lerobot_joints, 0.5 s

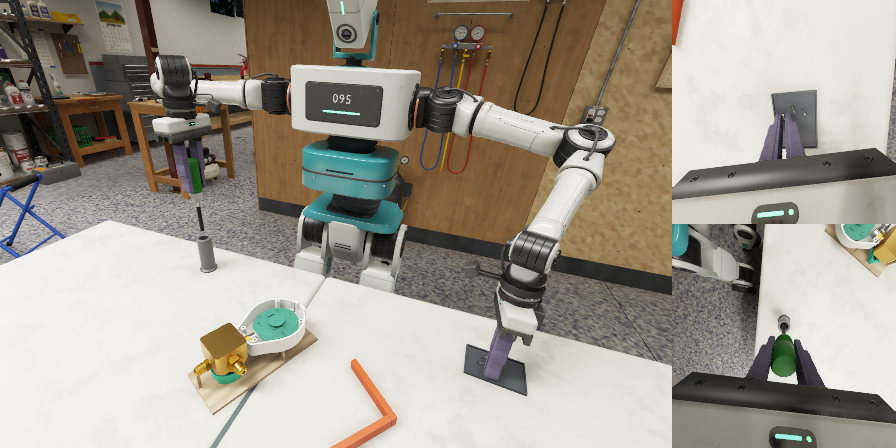R joints 90 72 -77 124 -83 101 -38, 359 -308 255, -1 0 -100, 100 2 0, 34. L joints 63 75 -90 97 -104 58 -66, 423 442 18, 12 -1 -99, -99 2 -12, 6. Torso joints 386. Base. Camera 933 280 540, -84 -30 -45, -36 93 4
{"right_j1.pos": 89.9, "right_j2.pos": 71.9, "right_j3.pos": -77.0, "right_j4.pos": 124.0, "right_j5.pos": -82.7, "right_j6.pos": 100.8, "right_j7.pos": -38.1, "right_grip.pos": 26, "left_j1.pos": 62.9, "left_j2.pos": 75.2, "left_j3.pos": -90.1, "left_j4.pos": 96.8, "left_j5.pos": -103.6, "left_j6.pos": 58.3, "left_j7.pos": -65.8, "left_grip.pos": 5, "t1.pos": 386.2, "forward.pos": 0.0, "left.pos": 0.0, "turn_left.pos": 0.0}

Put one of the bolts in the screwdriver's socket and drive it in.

{"right_j1.pos": 90.0, "right_j2.pos": 71.8, "right_j3.pos": -76.9, "right_j4.pos": 124.0, "right_j5.pos": -82.6, "right_j6.pos": 100.9, "right_j7.pos": -38.0, "right_grip.pos": 0, "left_j1.pos": 62.7, "left_j2.pos": 76.0, "left_j3.pos": -90.0, "left_j4.pos": 96.6, "left_j5.pos": -103.1, "left_j6.pos": 58.0, "left_j7.pos": -66.9, "left_grip.pos": 9, "t1.pos": 386.3, "forward.pos": 0.0, "left.pos": 0.0, "turn_left.pos": 0.0}
